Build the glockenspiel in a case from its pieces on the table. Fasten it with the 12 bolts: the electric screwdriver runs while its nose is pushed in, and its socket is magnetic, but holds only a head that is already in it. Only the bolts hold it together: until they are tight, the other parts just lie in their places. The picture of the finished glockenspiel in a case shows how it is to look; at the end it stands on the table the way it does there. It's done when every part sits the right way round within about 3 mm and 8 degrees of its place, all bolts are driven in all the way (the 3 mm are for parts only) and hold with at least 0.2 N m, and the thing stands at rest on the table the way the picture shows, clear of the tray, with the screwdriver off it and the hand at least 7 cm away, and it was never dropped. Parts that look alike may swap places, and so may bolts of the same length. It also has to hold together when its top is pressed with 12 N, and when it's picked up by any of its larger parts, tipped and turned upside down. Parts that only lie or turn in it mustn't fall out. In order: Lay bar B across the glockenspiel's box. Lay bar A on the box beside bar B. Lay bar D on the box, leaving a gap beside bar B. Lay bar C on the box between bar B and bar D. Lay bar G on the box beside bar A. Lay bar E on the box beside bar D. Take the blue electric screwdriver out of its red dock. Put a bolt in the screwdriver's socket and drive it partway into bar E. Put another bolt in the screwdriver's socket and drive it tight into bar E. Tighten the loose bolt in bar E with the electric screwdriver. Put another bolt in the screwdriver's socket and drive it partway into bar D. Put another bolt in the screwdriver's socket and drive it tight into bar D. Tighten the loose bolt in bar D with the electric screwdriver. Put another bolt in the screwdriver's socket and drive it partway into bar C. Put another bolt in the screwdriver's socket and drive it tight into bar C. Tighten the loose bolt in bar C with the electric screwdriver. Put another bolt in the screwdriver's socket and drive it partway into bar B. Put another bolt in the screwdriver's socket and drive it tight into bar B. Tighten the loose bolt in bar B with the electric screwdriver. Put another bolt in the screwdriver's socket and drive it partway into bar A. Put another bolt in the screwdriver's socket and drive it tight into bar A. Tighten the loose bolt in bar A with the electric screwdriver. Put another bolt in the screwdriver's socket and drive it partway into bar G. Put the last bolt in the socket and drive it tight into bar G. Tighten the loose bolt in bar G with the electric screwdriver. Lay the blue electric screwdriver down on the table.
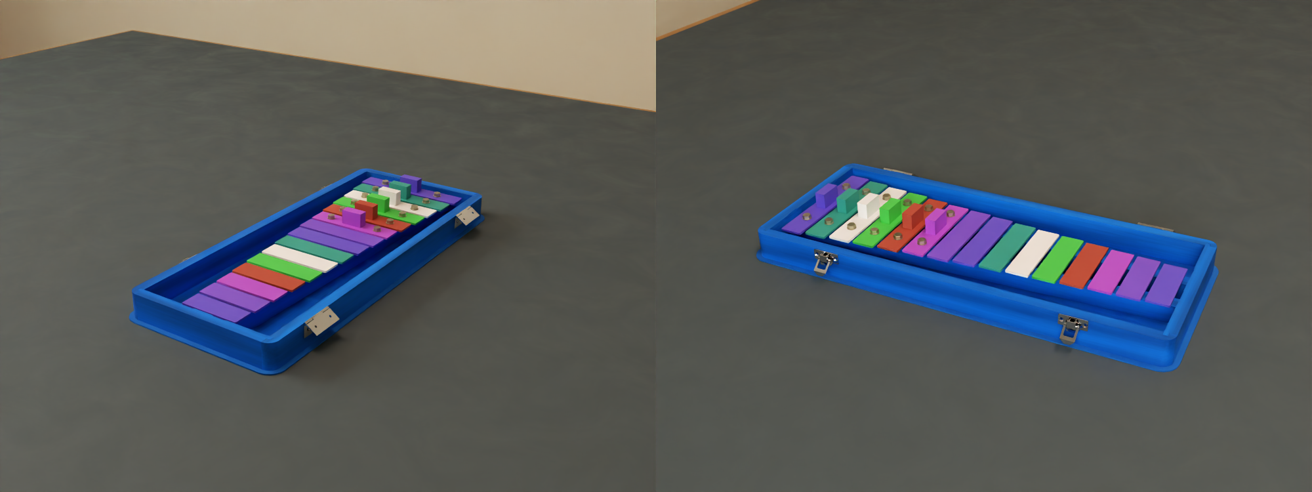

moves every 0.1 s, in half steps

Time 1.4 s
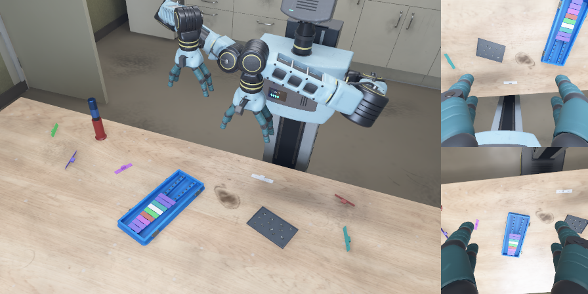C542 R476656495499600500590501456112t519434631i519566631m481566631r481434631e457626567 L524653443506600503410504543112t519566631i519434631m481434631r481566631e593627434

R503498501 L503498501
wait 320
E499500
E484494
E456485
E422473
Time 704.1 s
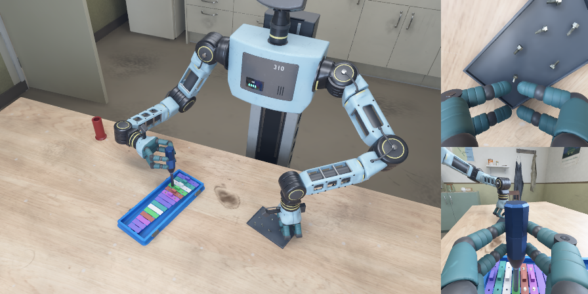C542 R460714468584505445445502416021t519483628i519520631m481521631r481483629e463710557 L561743419515599498488503599006t518511609i519489609m481489609r481511609e627676443

R501486502 L499516498500510500500
R501474502 L500518500
R501462502 L500514500498506501500
R501448502 L501508502
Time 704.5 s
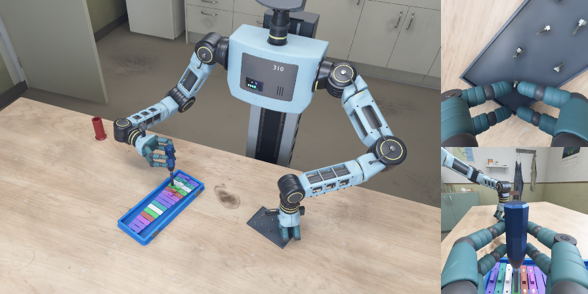C542 R460711468584505445445503416021t519483628i519520631m481521631r481483629e463709558 L561745419515599498493503600006t518511609i519489609m481489609r481511609e627677443

R502450504
R501466502
hold
hold
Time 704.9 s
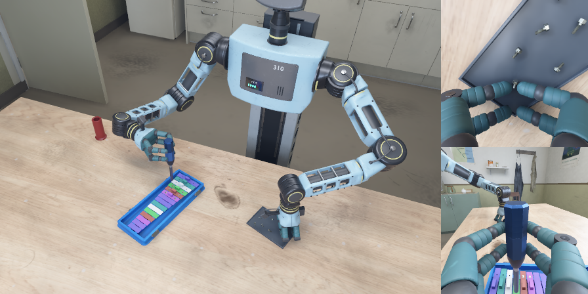C542 R460705468584505445445503416021t519483628i519520631m481521631r481483629e462709558 L561746419515599497493504600005t518511609i519489609m481489609r481511609e627677443

hold
R503498501
hold
hold
hold
Li500499501
Lt500501500
hold
Lt500502501
hold
Li500499502
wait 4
Lt500496501i500504501m500505500r500495500
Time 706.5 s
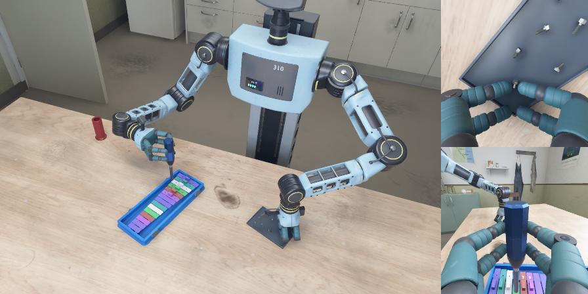C542 R460705468584505445445503416021t519483628i519520631m481521631r481483629e462709558 L561746419515599497493504600006t518512609i519489609m481489609r481511609e627677443

Lt500495500
Lt500495500i500505500m500505500r500495500
Lt500499500i500501500m500501500r500499500
Lt500498498i500504498m500504497r500496497
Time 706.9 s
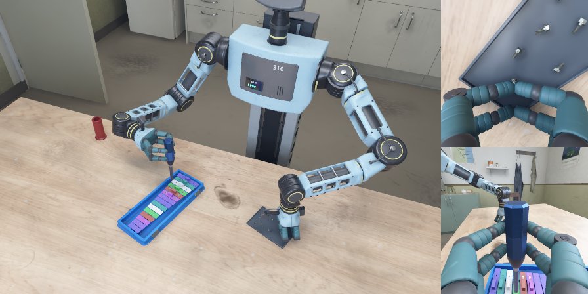C542 R460705468584505445445503416021t519483628i519520631m481521631r481483629e462709558 L561746419515599497493504600000t518507609i519494609m481493609r481507609e627677443

Lt500497498i500505497m500506496r500494496
Li500505497m500506496r500494496
Li500502499m500504498r500496498
Li500503498m500504497r500496497
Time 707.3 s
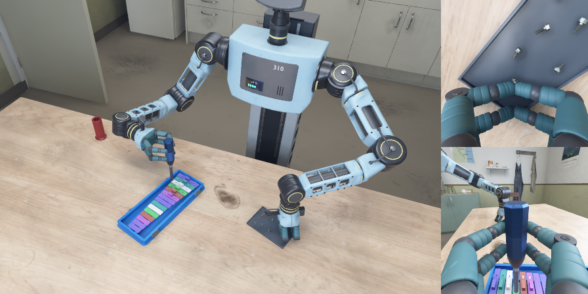C542 R460705468584505445445503416021t519483628i519520631m481521631r481483629e462709558 L561746419515599497493504600000t518506608i519495608m481494609r481506609e627677443

Lt500498499m500505497r500495497
Lt500497498i500504497m500506496r500494496
Li500505497
Lm500507495r500493495
Lt500496498i500506496
L501498502t500496497i500507495m500508494r500492494
L501496502
L503494501
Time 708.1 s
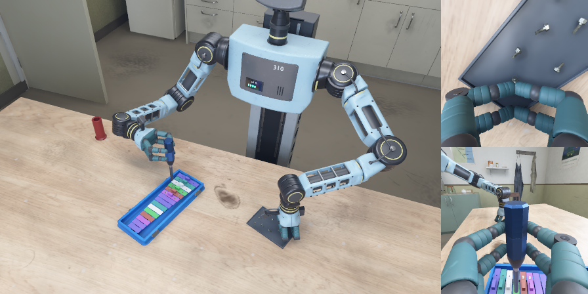C542 R460705468584505445445503416021t519483628i519520631m481521631r481483629e462709558 L561746419515599497493504600000t518505608i519495608m481494609r481505609e627677443

L503490501
L503488501
L501484502
L501482502
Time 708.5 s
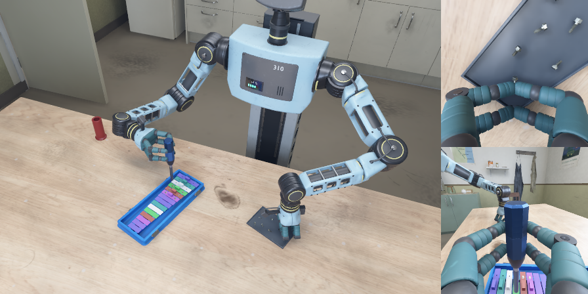C542 R460705468584505445445503416021t519483628i519520631m481521631r481483629e462709558 L561744419515599497494504600000t518505608i519496608m481494609r481505609e627676443

L501484502
L501486502
hold
hold
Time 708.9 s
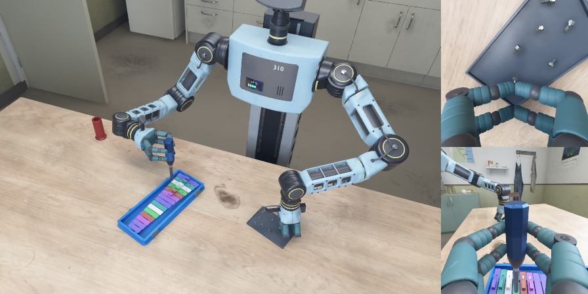C542 R460705468584505445445503416021t519483628i519520631m481521631r481483629e462709558 L561742419515599497494504600000t518505608i519496608m481494609r481505609e628675443

hold
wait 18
R508498490504502498500 L499486503501498502500
R518500472511504491500 L494468505500496504500
R535502447521508484500 L469466514498482519500
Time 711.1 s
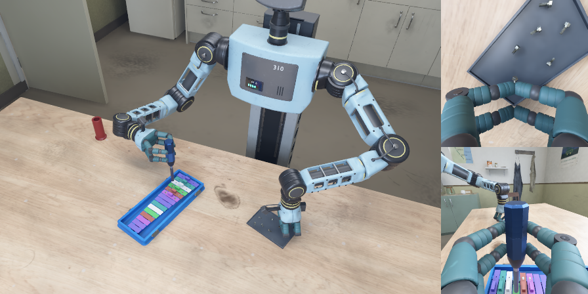C542 R461705466583505445445505417021t519483628i519520631m481521631r481483629e462709557 L561740419514599497493504600000t518505608i519496608m481494609r481505609e628675443

R550506422530514475500 L437478527494466536500
R559506404537516470500 L410496539488452550500
R565506393540518466500 L394506547483444559500
R566506390541520466500 L387508552477440561500
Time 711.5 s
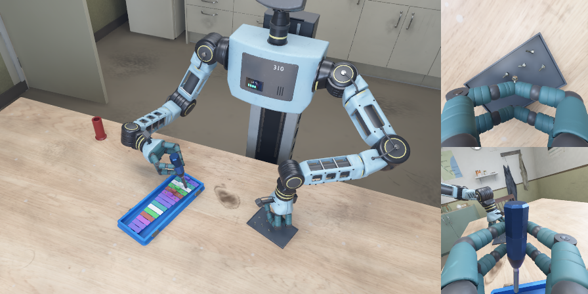C542 R470706452580503440442530424021t519483628i519520631m481521631r481483629e465711551 L549738424493599492469506595000t518505608i519496608m481494609r481505609e629677444

R568506389543520465500 L386510554473440561500
R567506388542522463500 L396508552474448554500
R567506388542522463500 L415506546476458544500
R567508388543522465500 L442502531481470531500
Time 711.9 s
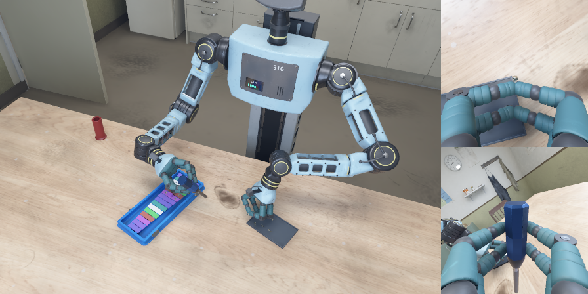C542 R482707433574503432444559442021t519483628i519520631m481521631r481483629e469712540 L533740433470591472440505580000t518505608i519496608m481494609r481505609e626687449

R567506388543520465500 L469500519
R568514405539518469500 L487500510
R566530432532516474500
R557540467523512483500
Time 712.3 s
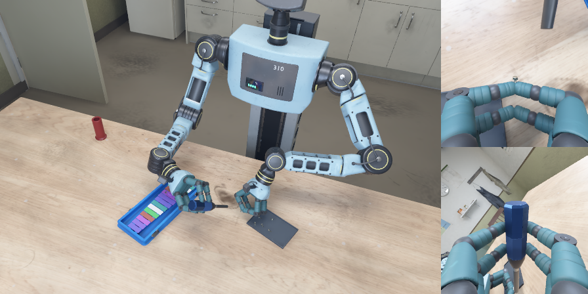C542 R493710417568506427452579462021t519483628i519520631m481521631r481483629e474711530 L529740435466587465434504575000t518505608i519496608m481494609r481505609e624690450

R545544497
R531534510
R516520510
hold
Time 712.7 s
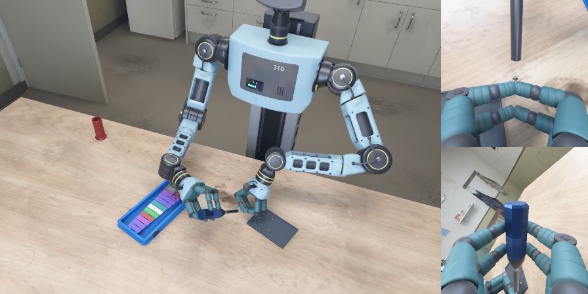C542 R499716416566508425454583468021t519483628i519520631m481521631r481483629e478713531 L529740436466587465434504575000t518505608i519496608m481494609r481505609e624690451

R502502504
hold
hold
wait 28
L500498500
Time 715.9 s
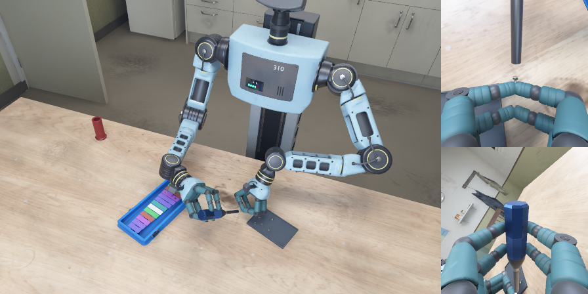C542 R499716417566508425454583468021t519483628i519520631m481521631r481483629e478713531 L529740435466587465434504575000t518505608i519496608m481494609r481505609e624690451

L494494496500504500500
L490492492501506502500
L487490491499506503500
L489490490
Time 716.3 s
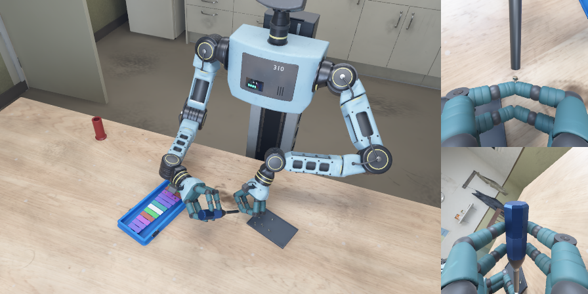C542 R499716417566508425454583468021t519483628i519520631m481521631r481483629e478713531 L528739434464587466436503577000t518505608i519496608m481494609r481505609e623690450

L491490495
L496492500500502500500
hold
hold
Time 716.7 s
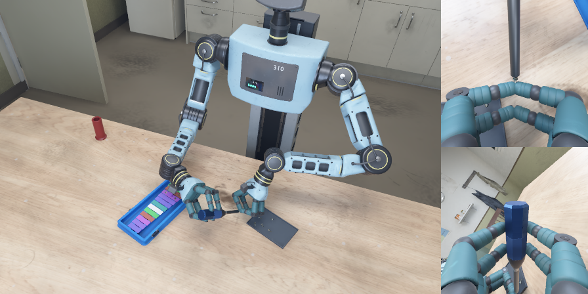C542 R499716417566508425454583468021t519483628i519520631m481521631r481483629e478713531 L527738433464587467437503577000t518505608i519496608m481494609r481505609e622689449

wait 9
L500500500
hold
L500498500
hold
L498496501
hold
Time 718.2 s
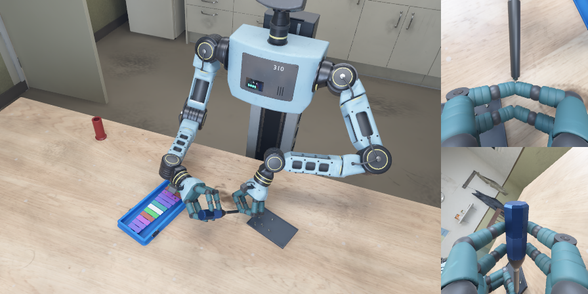C542 R499716417566508425454583468021t519483628i519520631m481521631r481483629e478713531 L527738433464587467437503578000t518505608i519496608m481494609r481505609e622689449

hold
L498498501
hold
L498496501
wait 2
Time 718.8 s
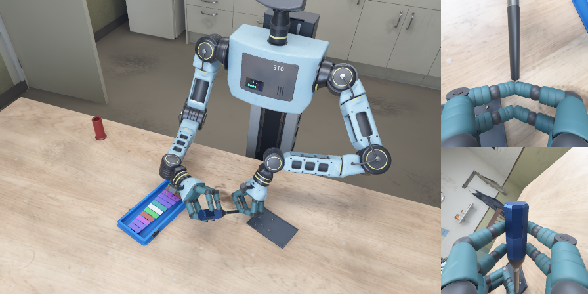C542 R499716417566508425454583468021t519483628i519520631m481521631r481483629e478713531 L526738433464587467437503577000t518505608i519496608m481494609r481505609e622689449

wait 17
L500498500
hold
hold
L500500500t500498499i500503498m500504498r500496498
Lt500501500i500499500m500499500r500501500
Lt500503500i500497500m500498500r500502500
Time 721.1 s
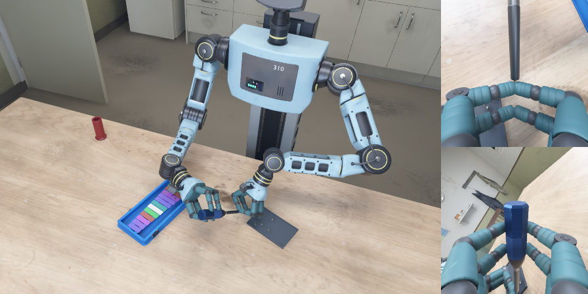C542 R499716416566508425454583468021t519483628i519520631m481521631r481483629e478713531 L526738433464587467437503578000t518506608i519496608m481494609r481506609e622689449

Ri500462477 Lt500505500i500495500m500496499r500504499
Lt500506501i500493501m500495500r500505500
Lr500505500
Li500496501
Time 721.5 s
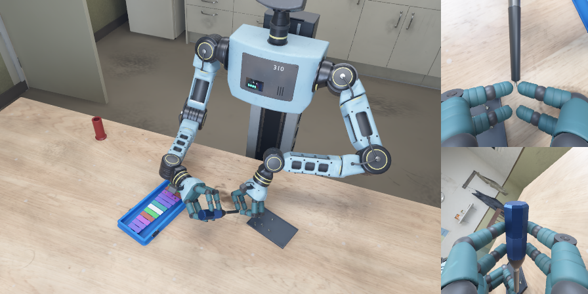C542 R499716417566508425454583468021t519483628i519520631m481521631r481483629e478713531 L526738432464587467437503577006t518512608i519490608m481489609r481511609e622689449

hold
hold
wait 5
Le499508507
hold
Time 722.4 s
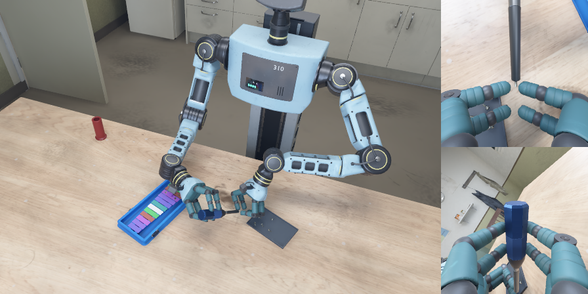C542 R499716417566508425454583468021t519483628i519520631m481521631r481483629e478713531 L526738432464587467437503577008t518512609i519488609m481488609r481512609e622690449

hold
hold
hold
hold
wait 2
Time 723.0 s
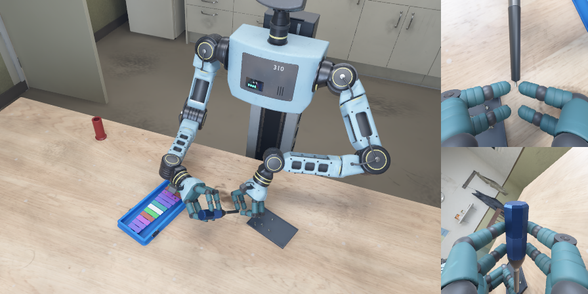C542 R499716417566508425454583468021t519483628i519520631m481521631r481483629e478713531 L526738432464587467437503577008t518512609i519488609m481488609r481512609e622690450

hold
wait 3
R495488498 L508502507501502497500
R485476491 L521506512503508497500t500503500i500497500m500497500r500502500
R474464505492496506500 L536506506508524488500
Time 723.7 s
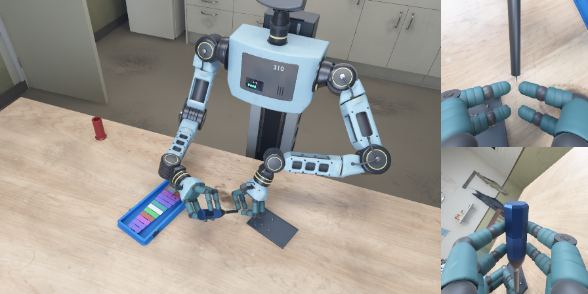C542 R498715416566508425454583468021t519483628i519520631m481521631r481483629e477712530 L527738433464588468438503578010t518513609i519487609m481487609r481513609e623690450

R464462532482492513500 L546504490515546475500i500498500r500502500
R457464564469488523500 L551498477518566463500
R455470589461484531500 L554494469518576454500
R454474607457480535500 L556492468515582451500
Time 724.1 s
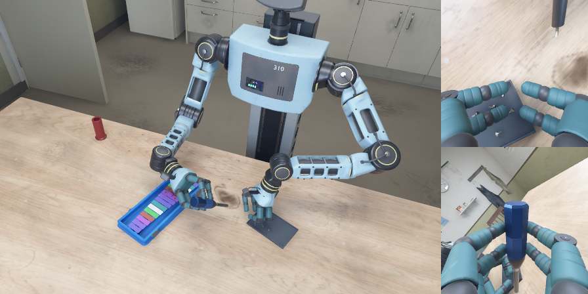C542 R492710423569505428447572455021t519483628i519520631m481521631r481483629e473712536 L534739429473595485466505594014t518515609i519485609m481485609r481515609e625682445

R454474616455480536500 L555490466512584448500
R455474618453478537500 L556492468504584447500
R454476616453478537500 L554492469498582448500
R455476613451478538500 L545504477496566458500
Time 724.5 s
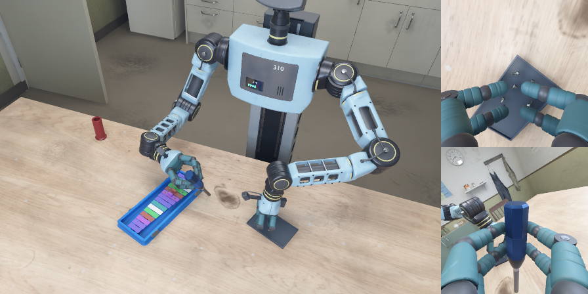C542 R483706442576503435441546434021t519483628i519520631m481521631r481483629e469713548 L541738423497600495514505599014t518515609i519485609m481485609r481515609e620676440

R458478614453478537500 L530518484495546469500
R460484609455478536500 L516522492
R462492603459480534500 L508514498498512492500
R472508577468484526500
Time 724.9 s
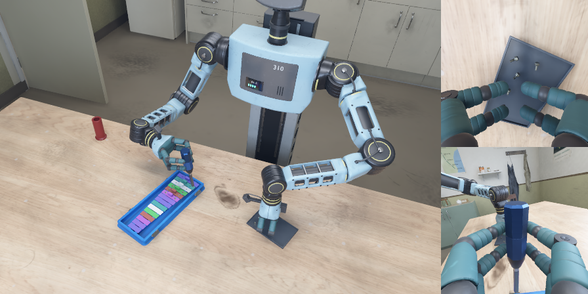C542 R475704459582504442442514420021t519483628i519520631m481521631r481483629e467711558 L544741421509599493534504594014t518515609i519485609m481485609r481515609e616676439

R482524548481490515500
R494526520
R499518507
R502508504
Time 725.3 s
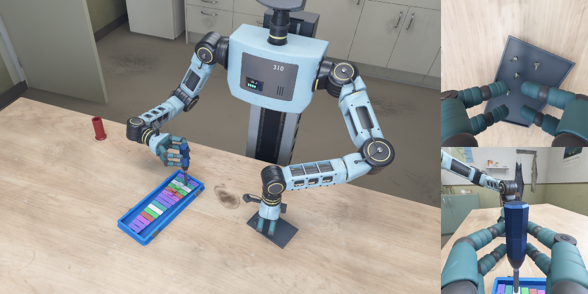C542 R473708464584505445445503417021t519483628i519520631m481521631r481483629e467711560 L544741421509599493535504594014t518515609i519485609m481485609r481515609e616676439

hold
hold
hold
hold
hold
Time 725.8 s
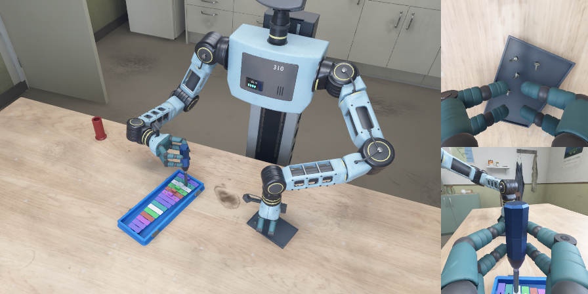C542 R473709465584505445445504416021t519483628i519520631m481521631r481483629e467711561 L544741421509599493535504594014t518515609i519485609m481485609r481515609e616676439

hold
hold
hold
hold
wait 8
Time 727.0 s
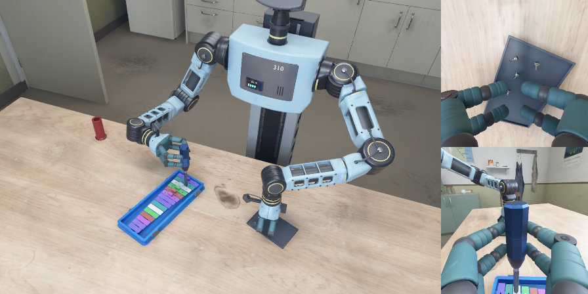C542 R473709465584505445445504416021t519483628i519520631m481521631r481483629e467711561 L544741421509599493535504594014t518515609i519485609m481485609r481515609e616676439

hold
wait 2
L503500501
R502504499 L503506501
R501510497 L503514503
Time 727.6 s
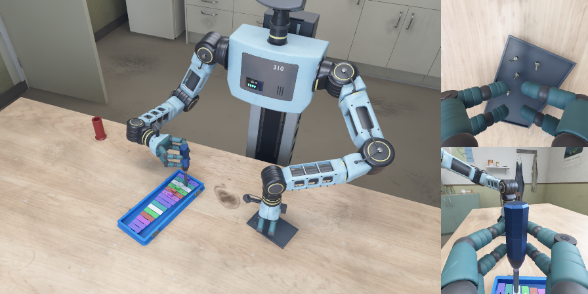C542 R473709464584505445445504416021t519483628i519520631m481521631r481483629e467711560 L544741421509599493535504594014t518515609i519485609m481485609r481515609e616676439

R501512497 L502514504
hold
R503502501
hold
hold
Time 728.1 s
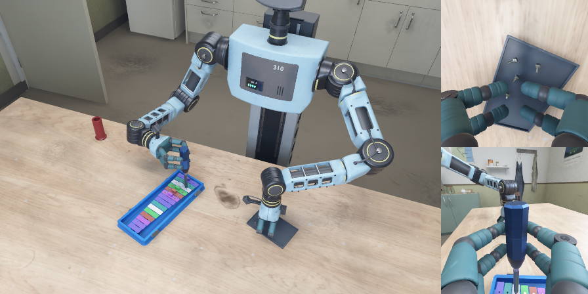C542 R473710464584505446445504416021t519483628i519520631m481521631r481483629e467711560 L544743421509599493535504594014t518515609i519485609m481485609r481515609e616676439

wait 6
R501500502
hold
R501502502
hold
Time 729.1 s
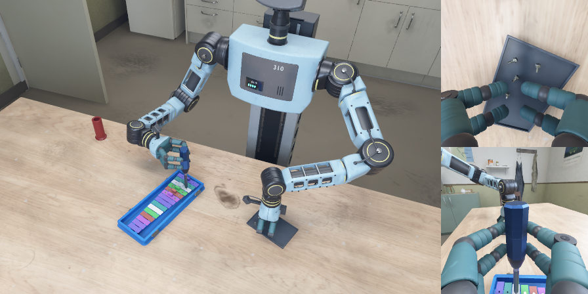C542 R473711464584505445445504416021t519483628i519520631m481521631r481483629e467711560 L544743421509599493535504594014t518515609i519485609m481485609r481515609e616676439

R501502502
hold
hold
R503500503
hold
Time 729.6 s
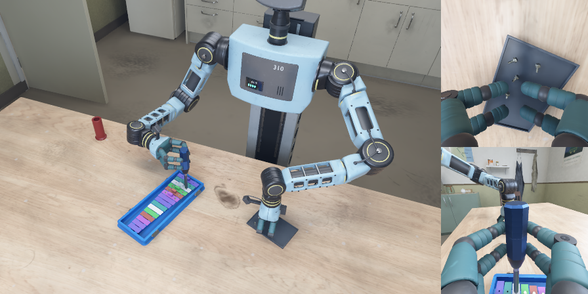C542 R473711464584505445445504416021t519483628i519520631m481521631r481483629e467711560 L544743421509599493535504594014t518515609i519485609m481485609r481515609e616676439

hold
R501498502
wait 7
R503500501
R503502501
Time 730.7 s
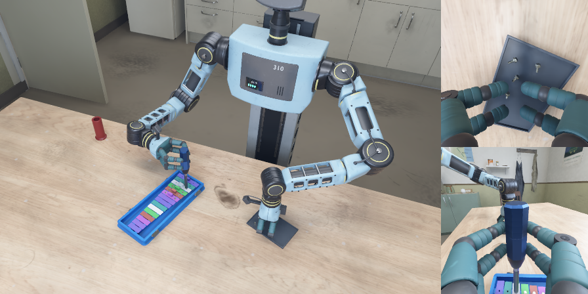C542 R473712464584505445445504416021t519483628i519520631m481521631r481483629e467711560 L544743421509599493535504594014t518515609i519485609m481485609r481515609e616676439

hold
R501502502
R501504502
R501504502
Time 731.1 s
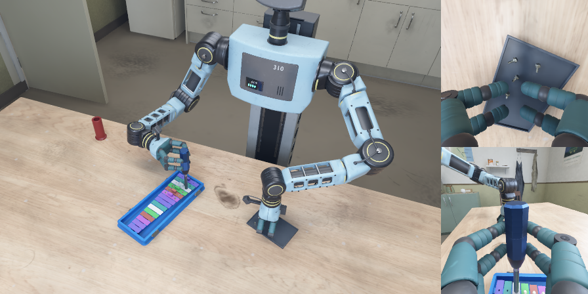C542 R473712464584505445445503416021t519483628i519520631m481521631r481483629e467711560 L544743421509599493535504594014t518515609i519485609m481485609r481515609e616676439

R501504502
R501506502
R501508502
hold
